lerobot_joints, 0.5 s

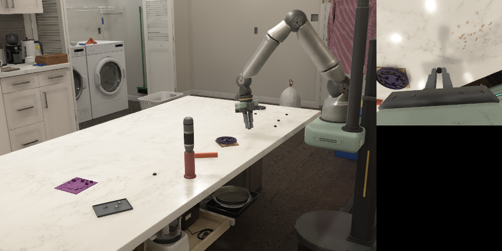R joints -39 30 -12 116 24 44 38, 392 241 48, -20 10 -98, -49 -87 1, 13. Torso joints 443. Base. Camera -461 1952 604, 56 -78 -28, -82 -57 -3
{"j1.pos": -39.0, "j2.pos": 30.3, "j3.pos": -12.2, "j4.pos": 116.5, "j5.pos": 24.3, "j6.pos": 44.0, "j7.pos": 38.4, "grip.pos": 12, "t1.pos": 442.8, "forward.pos": 0.0, "left.pos": 0.0, "turn_left.pos": 0.0}

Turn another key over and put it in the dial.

{"j1.pos": -24.8, "j2.pos": 51.2, "j3.pos": -1.7, "j4.pos": 87.9, "j5.pos": 30.2, "j6.pos": 80.7, "j7.pos": 26.0, "grip.pos": 9, "t1.pos": 442.8, "forward.pos": 0.0, "left.pos": 0.0, "turn_left.pos": 0.0}
